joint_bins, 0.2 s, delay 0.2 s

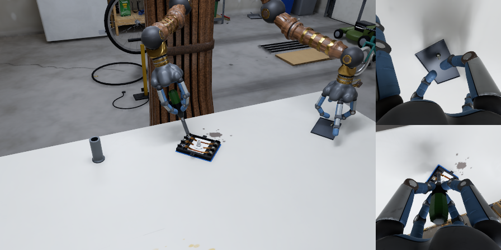R joints 67 -31 -34 117 4 -86 -72, 445 -221 148, 28 23 -93, 77 52 36, 26, tips 0 -23 177, 24 -1 178, 1 23 178, -21 0 179. L joints 36 17 -22 66 6 -82 -146, 615 441 46, 0 0 -100, 64 77 0, 18, tips 0 19 163, 146 0 158, 0 -19 163, -146 0 158. Torso joints 627. Base. Camera 1401 -571 745, -77 32 -56, 38 93 1

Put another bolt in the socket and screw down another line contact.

128 128 128 128 128 128 128 14 128 128 128 128 128 128 128 128 128 128 128 128 128 128 128 128 128 128 128 24 128 128 128 128 128 128 128 128 128 128 128 128 128 128 128 128
